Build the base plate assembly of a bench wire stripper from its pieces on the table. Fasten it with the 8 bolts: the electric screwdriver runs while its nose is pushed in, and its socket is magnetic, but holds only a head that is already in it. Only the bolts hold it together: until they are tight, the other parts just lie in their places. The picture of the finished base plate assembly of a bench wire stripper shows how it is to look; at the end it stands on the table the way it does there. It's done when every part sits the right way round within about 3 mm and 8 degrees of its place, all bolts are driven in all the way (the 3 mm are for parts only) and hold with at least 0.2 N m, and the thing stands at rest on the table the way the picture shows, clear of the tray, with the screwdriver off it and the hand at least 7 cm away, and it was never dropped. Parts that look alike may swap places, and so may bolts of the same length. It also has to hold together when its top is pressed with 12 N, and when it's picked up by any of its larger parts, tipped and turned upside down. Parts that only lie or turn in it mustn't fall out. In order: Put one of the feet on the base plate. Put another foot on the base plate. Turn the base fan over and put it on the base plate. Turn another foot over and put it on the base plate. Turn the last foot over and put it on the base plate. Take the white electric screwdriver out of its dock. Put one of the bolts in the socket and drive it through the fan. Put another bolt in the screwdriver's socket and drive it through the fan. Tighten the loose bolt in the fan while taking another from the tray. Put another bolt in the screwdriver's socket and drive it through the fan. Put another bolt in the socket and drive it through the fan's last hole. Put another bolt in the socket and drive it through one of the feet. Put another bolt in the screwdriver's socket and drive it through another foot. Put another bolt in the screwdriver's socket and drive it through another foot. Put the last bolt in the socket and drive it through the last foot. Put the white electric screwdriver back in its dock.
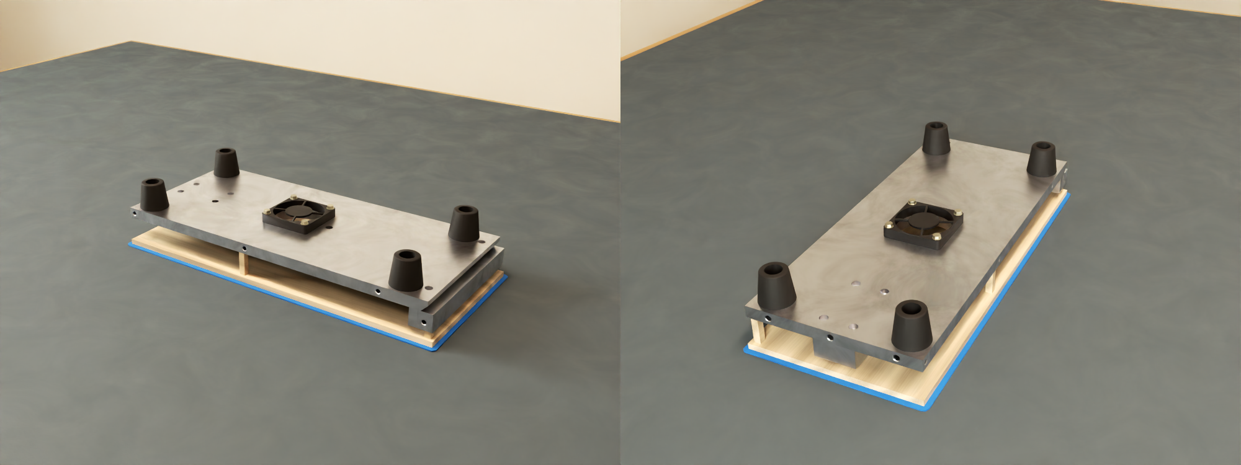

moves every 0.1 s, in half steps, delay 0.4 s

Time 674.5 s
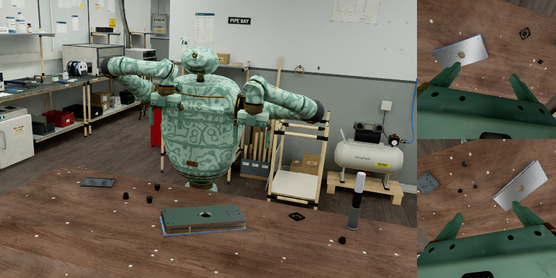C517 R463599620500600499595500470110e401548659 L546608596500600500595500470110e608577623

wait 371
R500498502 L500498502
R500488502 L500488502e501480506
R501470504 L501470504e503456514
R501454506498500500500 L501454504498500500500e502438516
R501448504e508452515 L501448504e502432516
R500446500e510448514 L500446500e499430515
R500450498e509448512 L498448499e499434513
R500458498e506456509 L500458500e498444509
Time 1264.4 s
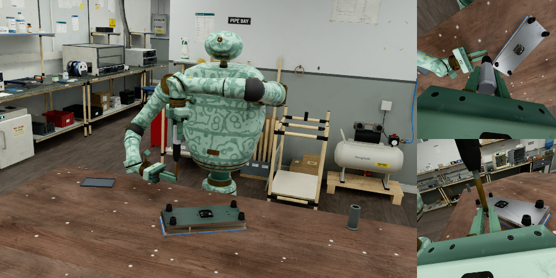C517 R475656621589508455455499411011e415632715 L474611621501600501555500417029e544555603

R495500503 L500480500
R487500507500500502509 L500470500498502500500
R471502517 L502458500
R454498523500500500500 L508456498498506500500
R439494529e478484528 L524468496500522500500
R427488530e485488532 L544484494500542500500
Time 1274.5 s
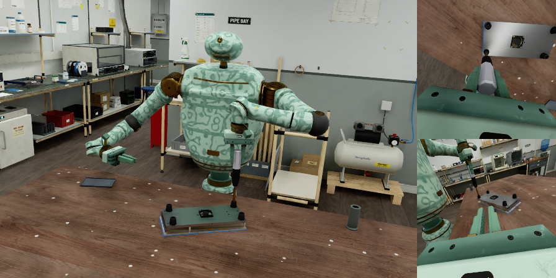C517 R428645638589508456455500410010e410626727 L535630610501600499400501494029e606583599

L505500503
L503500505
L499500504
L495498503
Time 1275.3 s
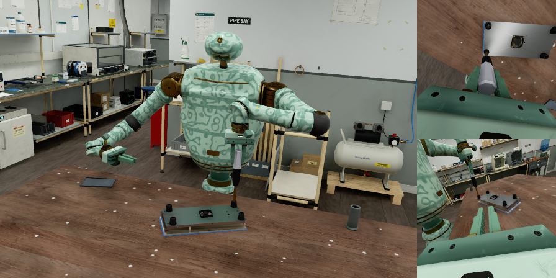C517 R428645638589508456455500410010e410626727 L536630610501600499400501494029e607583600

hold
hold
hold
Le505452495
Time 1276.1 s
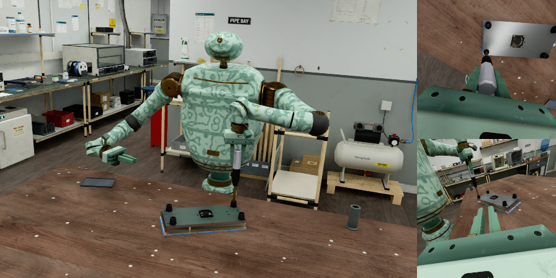C517 R428645638589508456455500410010e410626727 L535630610501600500400501494029e606583599

L502504501
hold
L500506500
hold
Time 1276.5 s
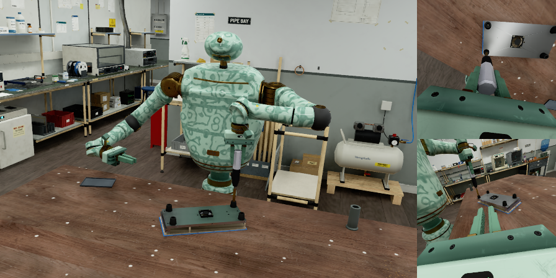C517 R428645638589508456455500410010e410626727 L535630610500600500400500494029e607577599

hold
L502504501
hold
hold
hold
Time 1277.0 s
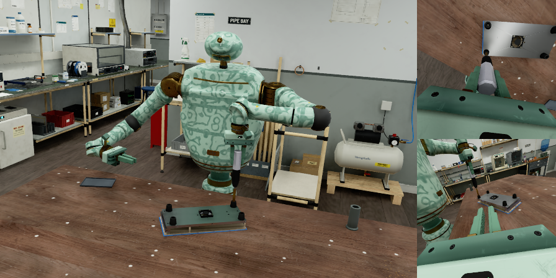C517 R428645639589508456455500410010e410626727 L535631610500600500400500494029e607578599

hold
hold
Le499484496
hold
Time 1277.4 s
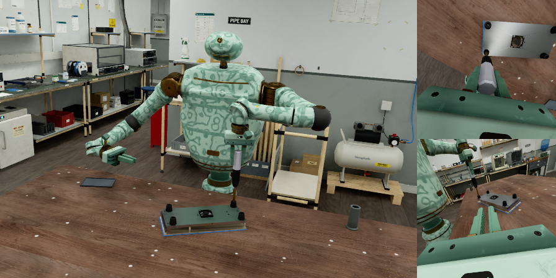C517 R428645639589508456455500410010e410626727 L535631610500600500400500494029e607578599

L500504500
L500506502
hold
hold
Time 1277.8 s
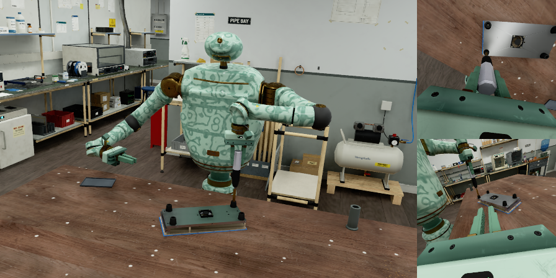C517 R428645639589508456455500410010e410626727 L535631610500600500400500494029e607577599

L502504500
hold
L502506501
hold
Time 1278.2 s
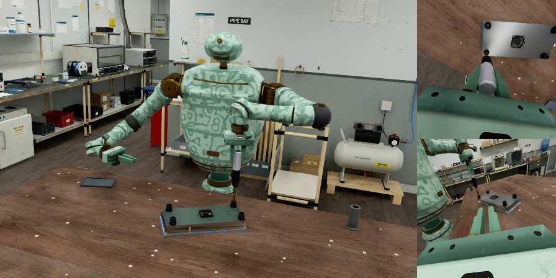C517 R428645639589508456455500410010e410626727 L535631610500600499400500494029e607576599

hold
hold
hold
hold
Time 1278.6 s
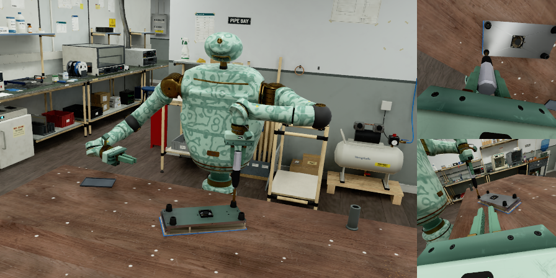C517 R428645639589508456455500410010e410626727 L535632610500600499400500494029e607576599

hold
hold
hold
Le498488499
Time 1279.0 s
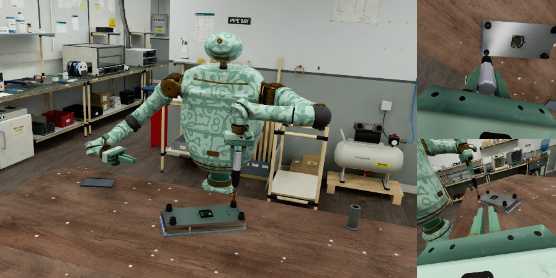C517 R428645639589508456455500410010e410626727 L535632610500600499400500494029e607576599

L500506500
hold
hold
hold
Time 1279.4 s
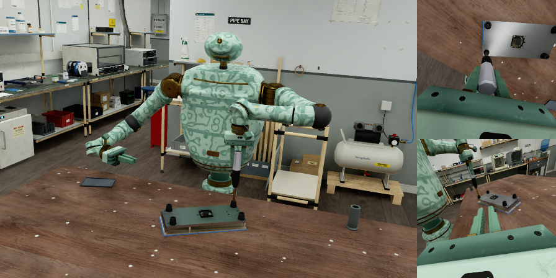C517 R428645639589508456455500410010e410626727 L535632610500600499400500494029e607576599

L502506501
hold
hold
hold
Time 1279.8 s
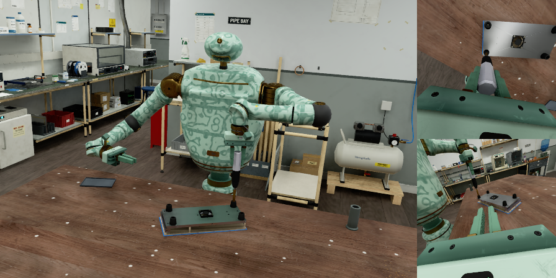C517 R428645639589508456455500410010e410626727 L535632610500600500400500494029e607574599

hold
hold
L502506500
hold
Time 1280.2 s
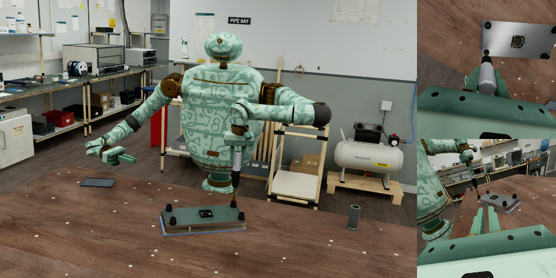C517 R428645639589508456455500410010e410626727 L535632610500600500400500494029e607575599

hold
L500506502
hold
hold
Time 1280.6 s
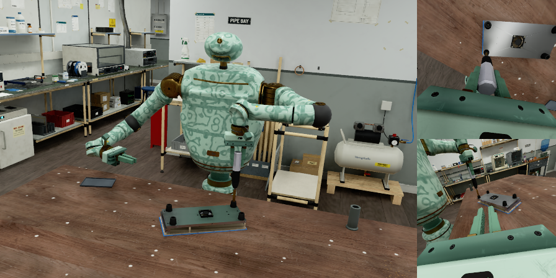C517 R428645639589508456455500410010e410626727 L535632610500600500400500494029e607575599

hold
L502506500
hold
hold
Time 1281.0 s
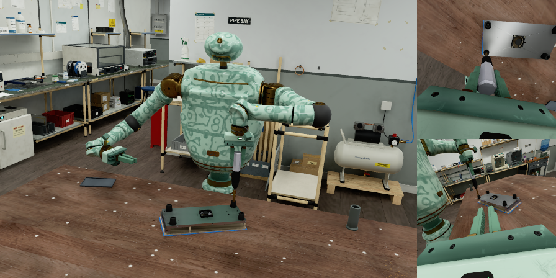C517 R428645639589508456455500410010e410626727 L535632610500600499400500494029e607575599

hold
hold
hold
hold
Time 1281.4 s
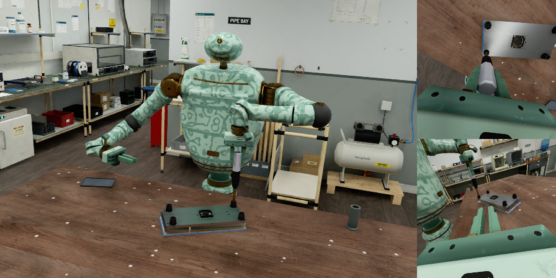C517 R428645639589508456455500410010e410626727 L535633610500600500400500494029e607575599

L502506501
hold
hold
hold
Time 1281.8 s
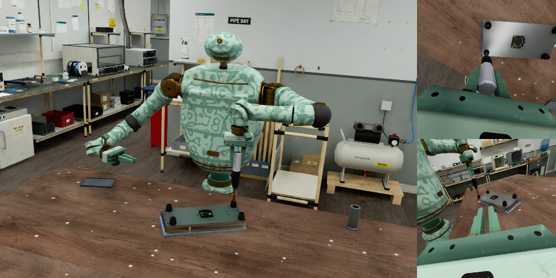C517 R428645639589508456455500410010e410626727 L535633610500600500400500494030e607575599

hold
hold
hold
hold
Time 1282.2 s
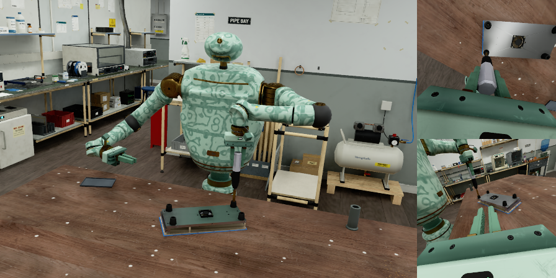C517 R428645639589508456455500410010e410626727 L535633610500600499400500494030e607575599

hold
hold
Le498478499
hold
L500506500
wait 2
L502506501
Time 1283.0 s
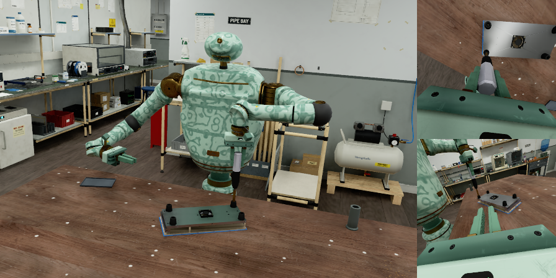C517 R428645638589508456455500410010e410626727 L535633610500600500400500494030e607573599

hold
hold
hold
hold
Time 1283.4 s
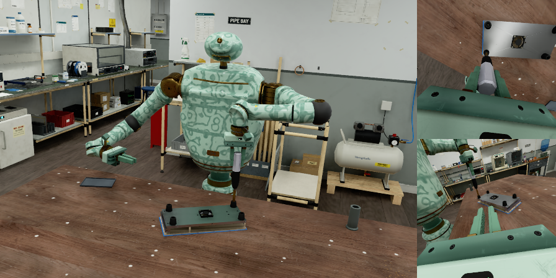C517 R428645639589508456455500410010e410626727 L535633610500600500400500494030e607572598

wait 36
L502502500
L502498500
L502492500
L502480500
L504466499
L513454493500498498500
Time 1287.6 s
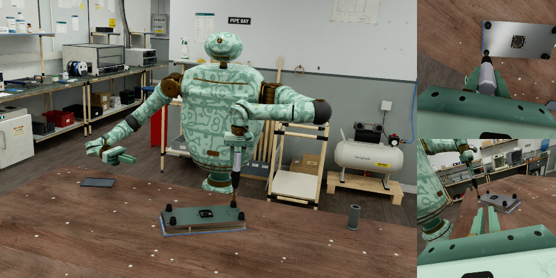C517 R428645639589508456455500410010e410626727 L535632610500600500400500494030e607572598

L525456484498496499500
L543464473496494499500
L565474464496490499500
L580480458495488497500
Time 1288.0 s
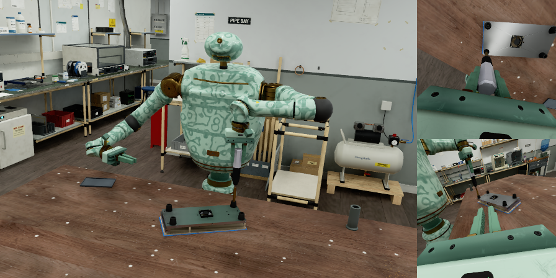C517 R428645638589508456455500410010e410626727 L536627609500600500400500494029e607569599

L587480458495488497500
L588480462495488497500
L589484466495486497500
L591486468497486497500
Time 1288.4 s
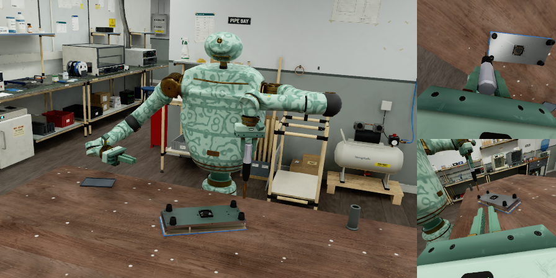C517 R428645638589508456455500410010e410626727 L547621603501600498401501488029e617565604

L596488471497488497500
L599488474498488499500
L598488478500488498500
L597488483500488498500
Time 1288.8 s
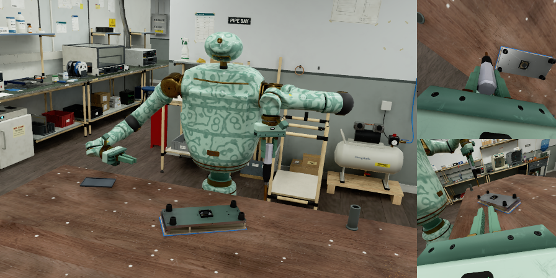C517 R428645638589508456455500411010e410626727 L565618595503600495402502478029e632566615

L596486489500488498500
L597486491500488498500
L596486489500488498500
L597490491500488500500
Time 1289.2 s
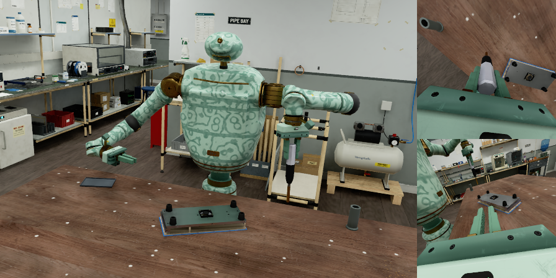C517 R428645638589508456455500411010e410626727 L586615589505600495405503470029e644568629

L597490499500488500500
L599492509502488500500
L596494514502490501500e512516551
L594496512502490501500
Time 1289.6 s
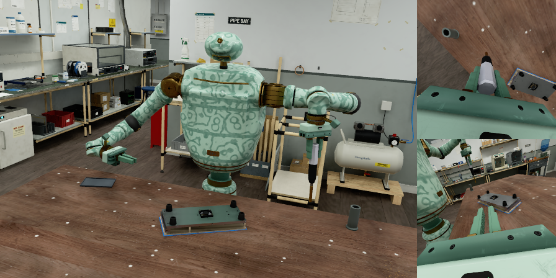C517 R428645638589508456455500411010e410626727 L606613587506600495408503462029e650570642

L591498511502490501500
L591496509500488502500e506510532
Re503494497 L590500513501488504500
L579504514501490504500e503512522
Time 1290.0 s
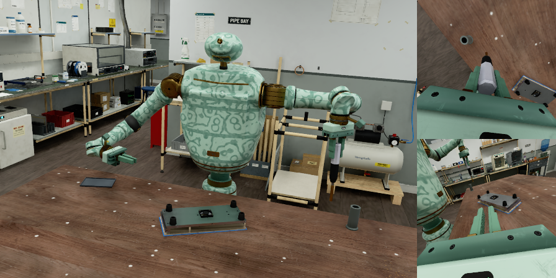C517 R428645639589508456455500410010e410626727 L627612589504600497411502455029e654572654

L563508515502494501500
L542512512502496500500
L520508507500496500500
L508504506
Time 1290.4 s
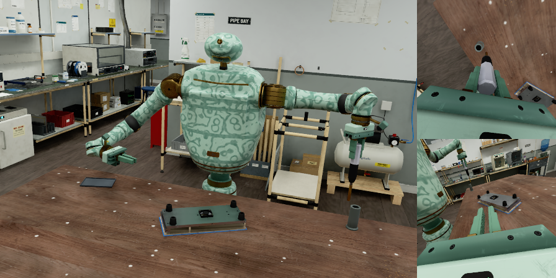C517 R428644638589508456455499410010e410627727 L646612591502600499415501447029e655574661

L503500503
hold
hold
hold
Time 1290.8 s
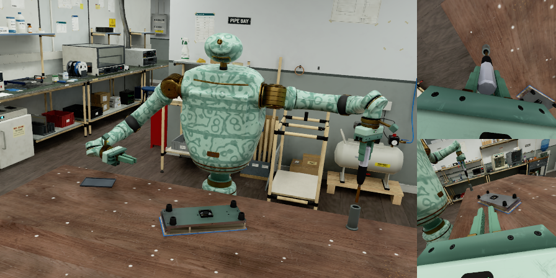C517 R428645638589508456455500410010e410627727 L654615593501600500417500445029e655576664

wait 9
L500502500
L500510500
L500522500
L502532500
L502544501
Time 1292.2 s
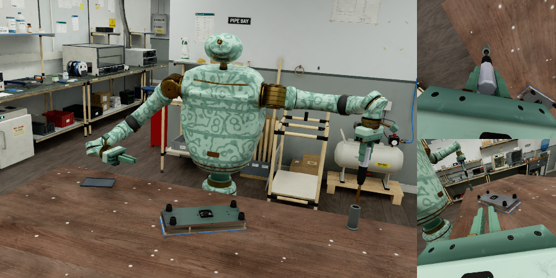C517 R428645638589508456455500410010e410627727 L654615594501600500417501445029e655577665

L503554503
L499556504
L496550501e499516502
L498542500
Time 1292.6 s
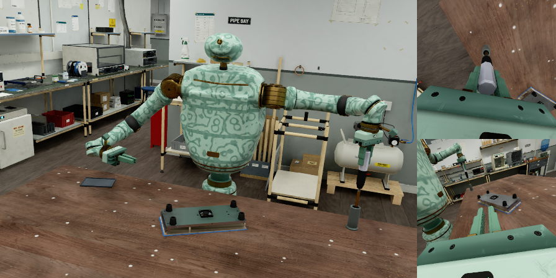C517 R428645638589508456455500410010e410627727 L655620593501600500417501445029e655577665

L500536500
L498532500
L499530502
L499524502
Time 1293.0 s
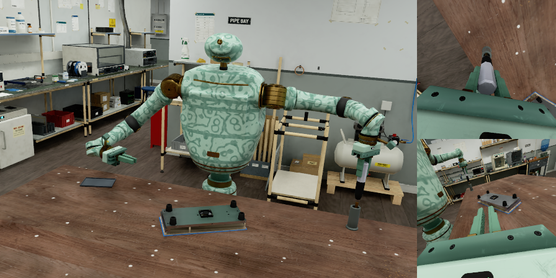C517 R428645638589508456455499410010e409627728 L655632594501600500417501445029e655580666

L500516500
L500508500
L502508500500500500525
hold
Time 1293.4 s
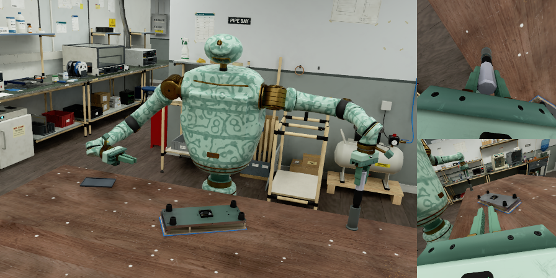C517 R428645638589508456455500410010e409627728 L655640593501600499417501445029e655581666

L500504498
hold
hold
hold
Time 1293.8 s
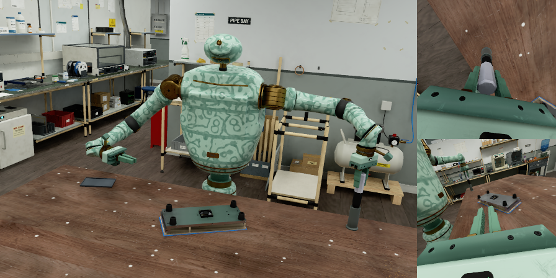C517 R428645639589508456455500410010e409627728 L654643594501600500417501445047e655581666

hold
hold
hold
hold
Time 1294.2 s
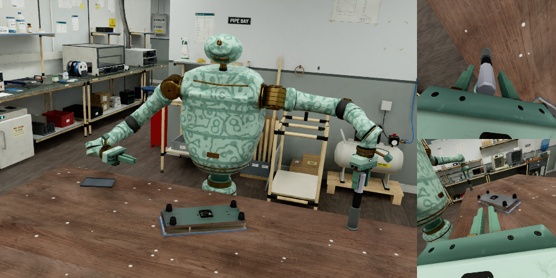C517 R428645638589508456455500410010e409627728 L654643593501600500417501445054e655581666

hold
L500498502
L500490502
L500478502
L500460502
L501448504
L500440502
L498436499
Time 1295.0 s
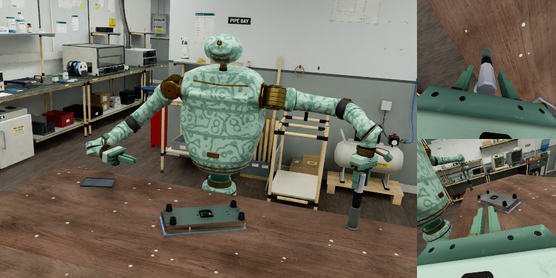C517 R428645638589508456455500410010e409627728 L654642594501600500417501445054e655581666

L500438498e501494494
L502446500
L502458501
L500472500
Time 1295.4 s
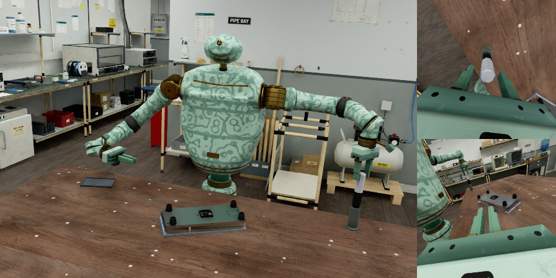C517 R428645638589508456455500410010e409627728 L655632594501600500417500445054e655579667

hold
hold
hold
hold
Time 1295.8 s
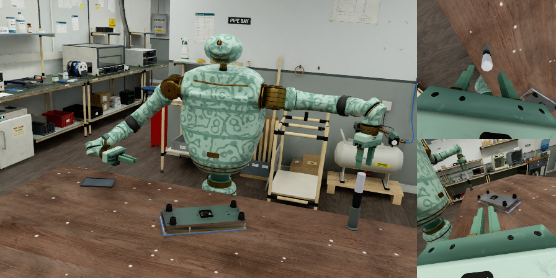C517 R428645638589508456455500410010e409627728 L655621594501600500417500445054e655577666

hold
hold
hold
hold
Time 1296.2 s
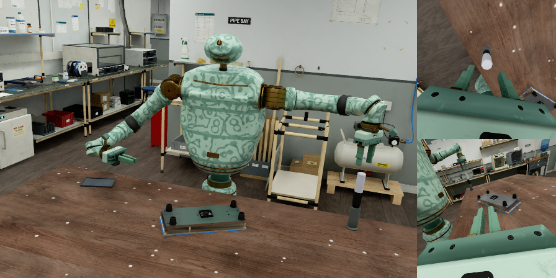C517 R428645638589508456455500410010e409627728 L655619594501600500417501445054e655577665

hold
hold
hold
hold
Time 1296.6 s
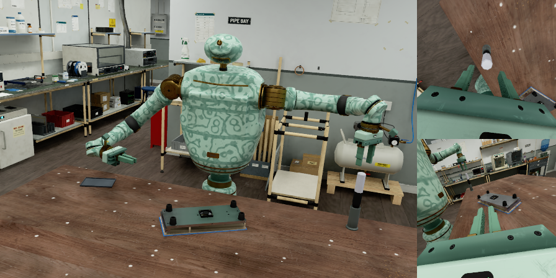C517 R428645638589508456455500410010e409627728 L655619594501600500417501445054e655577665

hold
hold
hold
hold
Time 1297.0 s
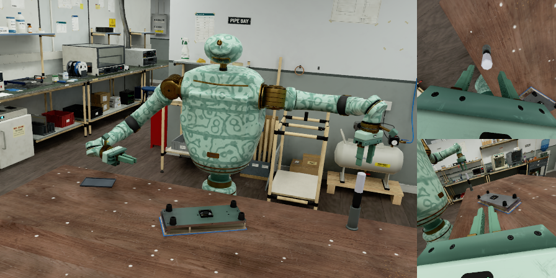C517 R428645638589508456455500410010e409627728 L655619594501600500417501445054e655577665

done
